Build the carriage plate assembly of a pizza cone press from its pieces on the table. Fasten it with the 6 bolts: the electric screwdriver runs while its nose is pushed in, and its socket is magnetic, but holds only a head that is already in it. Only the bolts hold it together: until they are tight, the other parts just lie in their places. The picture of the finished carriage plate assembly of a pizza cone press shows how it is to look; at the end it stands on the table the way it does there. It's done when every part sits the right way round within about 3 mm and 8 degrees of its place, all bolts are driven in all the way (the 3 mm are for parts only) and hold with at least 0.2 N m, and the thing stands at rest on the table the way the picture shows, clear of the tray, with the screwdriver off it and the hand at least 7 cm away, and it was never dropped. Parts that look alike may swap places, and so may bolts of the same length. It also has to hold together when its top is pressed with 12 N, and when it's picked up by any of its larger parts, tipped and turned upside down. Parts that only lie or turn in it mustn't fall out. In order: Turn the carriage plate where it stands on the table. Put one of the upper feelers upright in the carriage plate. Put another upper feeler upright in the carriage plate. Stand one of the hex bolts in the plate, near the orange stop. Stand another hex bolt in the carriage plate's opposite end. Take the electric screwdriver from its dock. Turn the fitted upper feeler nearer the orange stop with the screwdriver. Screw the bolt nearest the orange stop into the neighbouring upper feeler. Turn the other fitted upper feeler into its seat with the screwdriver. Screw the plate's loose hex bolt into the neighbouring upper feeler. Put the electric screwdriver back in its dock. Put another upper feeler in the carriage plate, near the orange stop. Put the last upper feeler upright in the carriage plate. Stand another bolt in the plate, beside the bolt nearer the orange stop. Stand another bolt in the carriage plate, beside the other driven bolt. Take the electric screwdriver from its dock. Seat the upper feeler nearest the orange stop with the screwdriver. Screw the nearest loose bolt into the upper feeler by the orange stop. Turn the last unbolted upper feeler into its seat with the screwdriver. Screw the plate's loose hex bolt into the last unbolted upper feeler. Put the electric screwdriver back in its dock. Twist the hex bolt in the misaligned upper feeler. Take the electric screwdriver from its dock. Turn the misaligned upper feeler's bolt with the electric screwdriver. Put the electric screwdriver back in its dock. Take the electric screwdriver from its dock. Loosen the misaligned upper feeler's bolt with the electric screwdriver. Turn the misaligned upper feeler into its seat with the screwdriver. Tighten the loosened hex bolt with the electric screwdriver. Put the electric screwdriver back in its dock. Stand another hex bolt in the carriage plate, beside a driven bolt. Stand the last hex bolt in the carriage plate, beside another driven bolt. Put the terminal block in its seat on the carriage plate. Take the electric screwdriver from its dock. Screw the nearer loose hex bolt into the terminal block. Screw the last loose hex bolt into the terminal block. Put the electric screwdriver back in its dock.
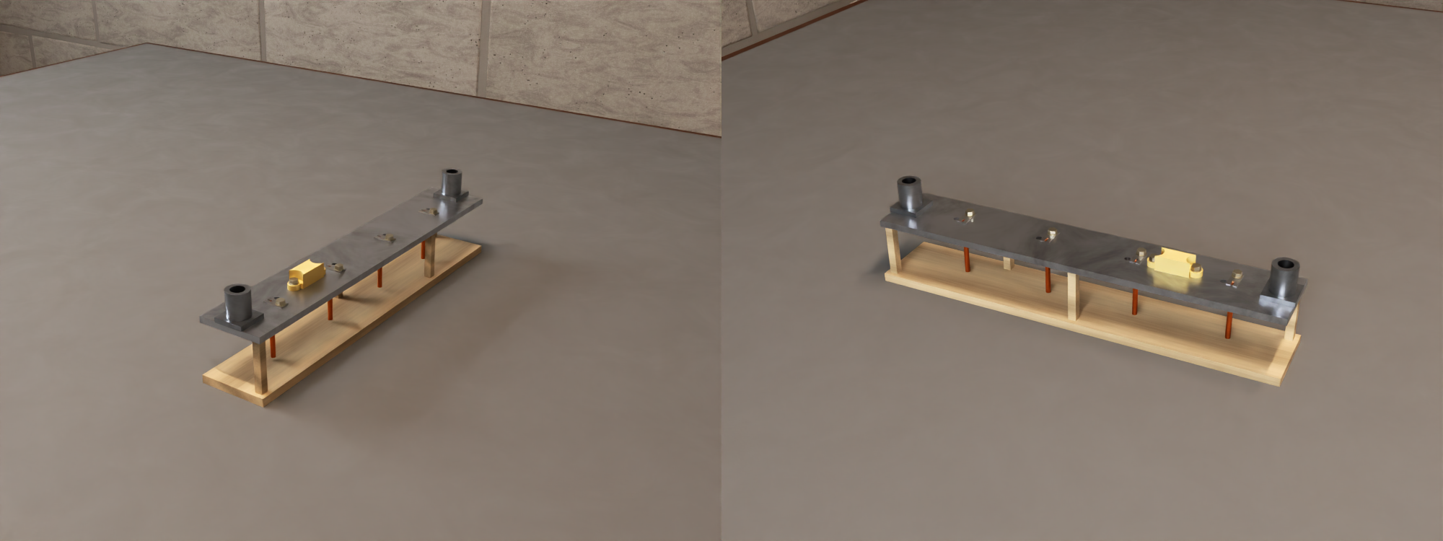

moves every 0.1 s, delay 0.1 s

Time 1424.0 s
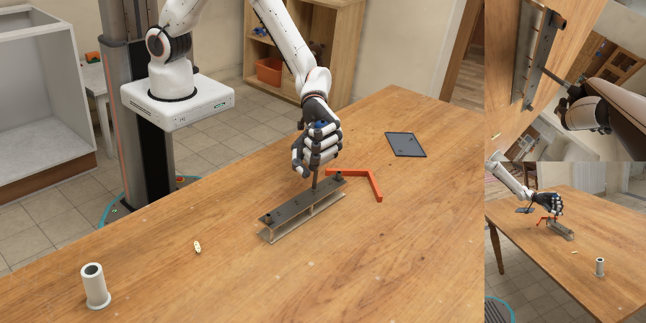C534 R531638453429518432571516431000t549592645i529560590m507556592r486551584l469549580e488544561

R496498507500515500500m500510494
R497498507500515499500
R497498507499514499500
R496497507499514500500
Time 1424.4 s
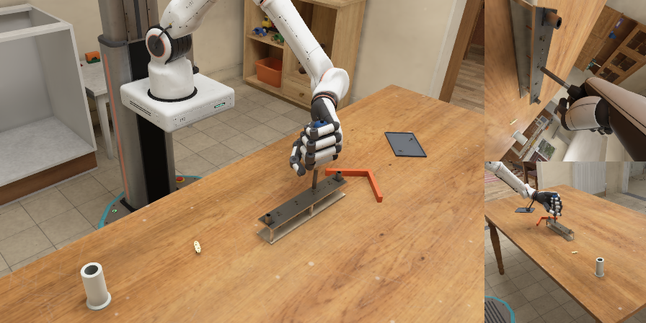C534 R528638456418518446557517419000t549592645i529560590m508556592r486551584l469549580e493549560

R496497508500515500500l500506491
R497497507500515500500
R498497507500514500500
R499498507499514500500
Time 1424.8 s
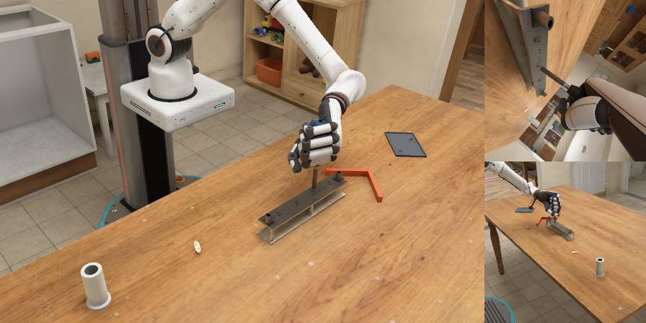C534 R526638461407518467536516408000t549592645i529560590m508556591r486551584l469549580e499555558

R500498507499514500500
R500498506500514500500
R499497505500511500500
R498497503499508500500
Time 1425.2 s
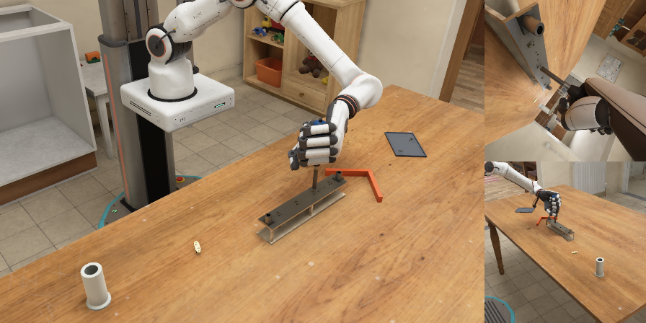C534 R525638465403518486517517403000t549592645i529559590m508556591r486551584l469549580e504563555

R498497502
Rm499510495
R499498500500501499500l500507492
Ri500501496
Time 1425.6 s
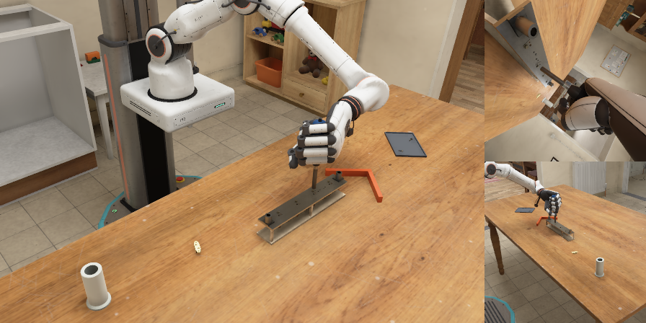C534 R525638467402517493510516402000t549592645i529559590m508556591r486551584l469549580e505566553

hold
hold
R499499500
hold
Rm500510495
hold
hold
hold
Rr498510496
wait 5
R498500500499500499500
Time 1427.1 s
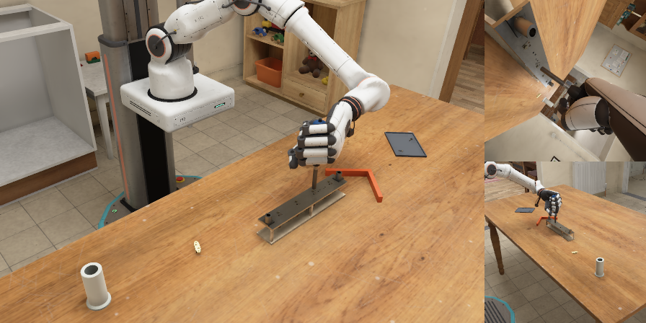C534 R525638467402517494509516402000t549592645i529559590m508556591r486551584l469549580e505566553

R498501500499500500500
hold
hold
hold
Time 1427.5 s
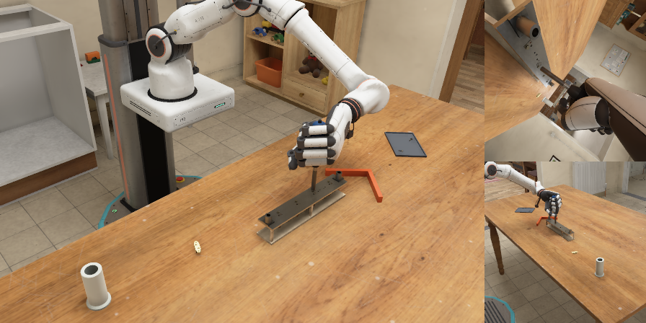C534 R524638467402516494509515402000t549592645i529559590m508556591r486551584l469549580e505567553

hold
hold
R498499500r499511496
hold
R498500500
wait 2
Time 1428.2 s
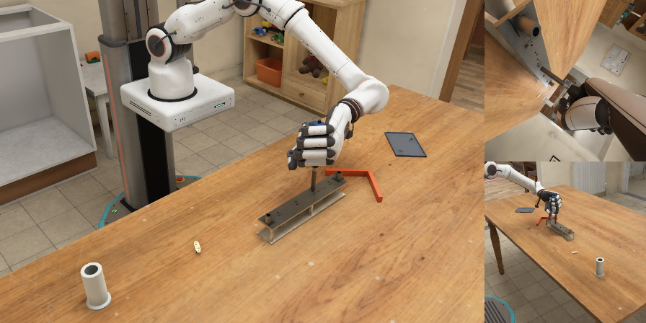C534 R524638467402516494509515402000t549592645i529559590m508556591r486551584l469549580e505567553

R499500501
R499500500
R499500500
hold
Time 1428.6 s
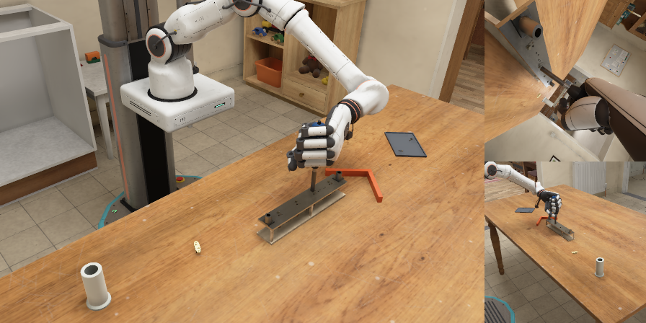C534 R524639467402516494509515402000t549592645i529559590m508556591r486551584l469549580e505567553

R499500501
hold
R499500501i500500497r498511496
hold
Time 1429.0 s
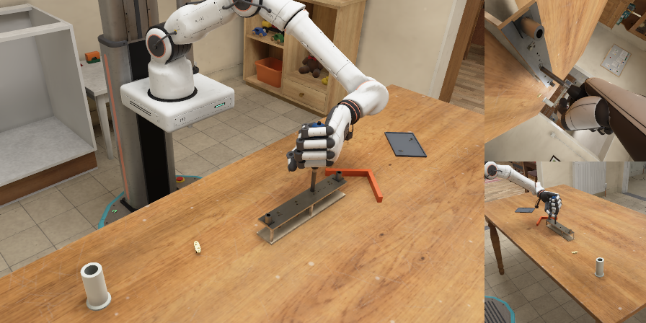C534 R524640467402516494509515402000t549592645i529559590m508556591r486551584l469549580e506567553

R499500500
R498500500
hold
R498500500500500500500
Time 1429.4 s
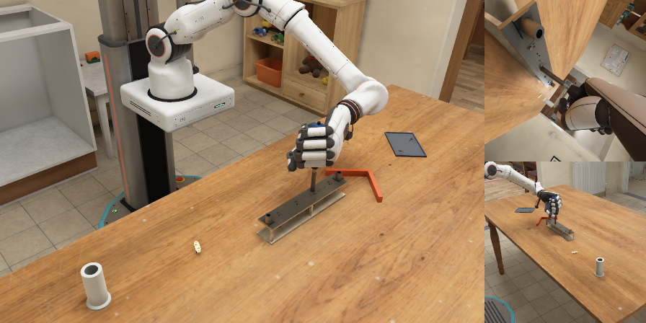C534 R524640467402517494509515402000t549592645i529559590m508556591r486551584l469549580e505567553

hold
R499499500
Ri499501496
R499499499
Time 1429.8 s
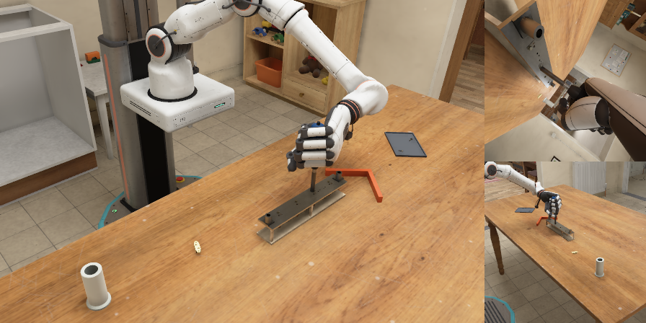C534 R524640467402517494509515402000t549592645i529559590m508556592r486551584l469549580e505567553

hold
R499499500
Rm499510495
R499499501
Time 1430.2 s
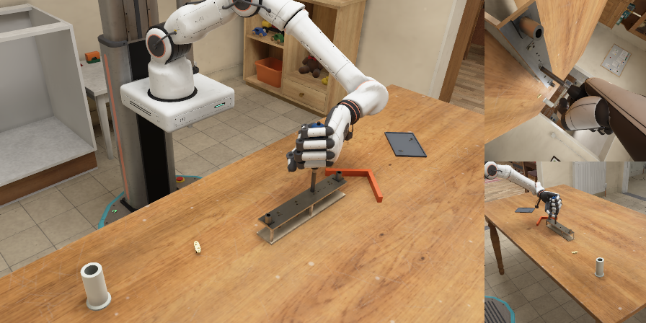C534 R524640466402517494509515402000t549592645i529559590m508556592r486551584l469549580e505567553

hold
hold
hold
hold
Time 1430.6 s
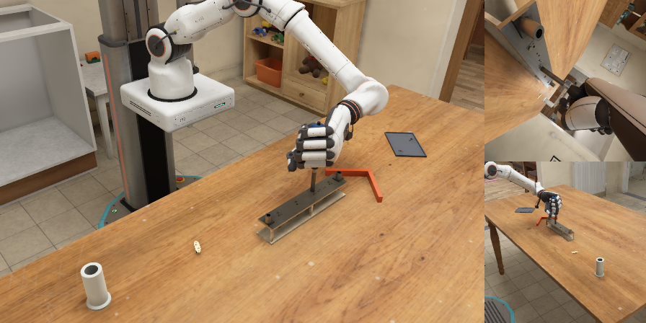C534 R524640467402517494509515402000t549592645i529559590m507556592r486551584l469549580e505567553

Ri500501496
hold
R499499498500496500500m500510495
R500500494500489500500
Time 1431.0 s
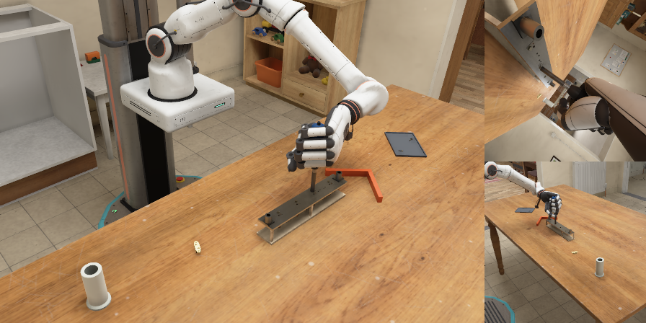C534 R524640466402517493510515402000t549592645i529559590m507556592r486551584l469549580e505567553

R500500491500484499500
R500499490500482499500
R501499490500481500500r499511497
R502499490500481500500
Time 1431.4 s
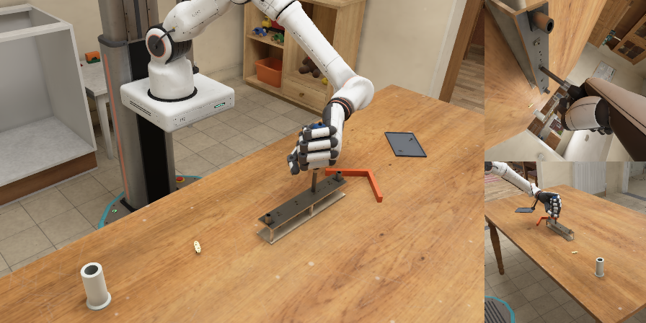C534 R525640461406517471532516407000t549592645i529559590m508556592r486551584l469549580e501559556

R502499491500481499500
R502499491500481499500
R503499491500482499500
R504499491500481499500
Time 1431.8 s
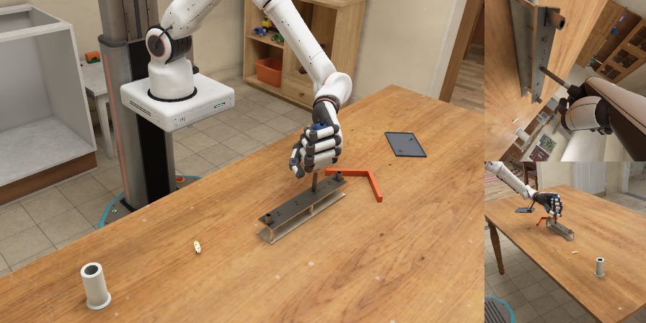C534 R528640456417516446556516419000t549592645i529559590m508556592r486551585l469549580e495551559

R505499491500481499500i500501497l499507492
R505499492500481499500
R506499492500481499500r498510496
R506499493500481499500l500507492
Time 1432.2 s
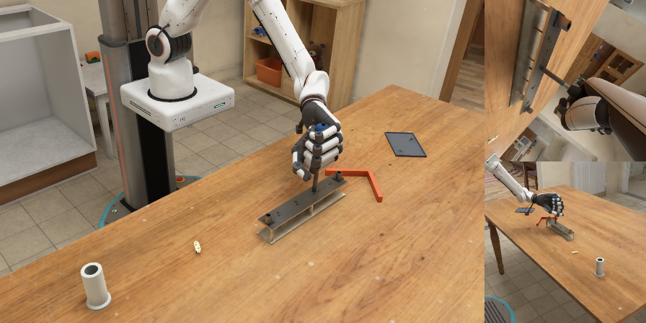C534 R532640451435516426576516437000t549592645i529559590m508556592r486551585l468549580e488544561

R506499493500481499500
R507499494500481499500
R508499494501482499500
R508499495501481500500
